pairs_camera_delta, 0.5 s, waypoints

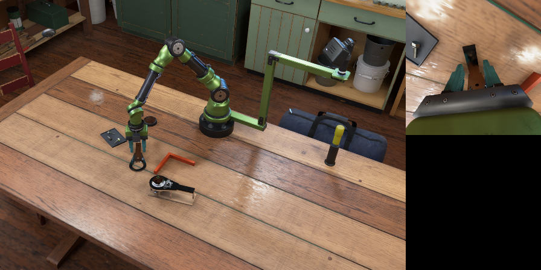R -292 62 1969, -4 76 65, 100 -3 9, 44. Camera 1348, 3 -76 -65

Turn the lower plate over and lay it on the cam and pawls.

position x=+0 y=-16 z=-8 rotation rx=-0.2 ry=+0.2 rz=-0.2
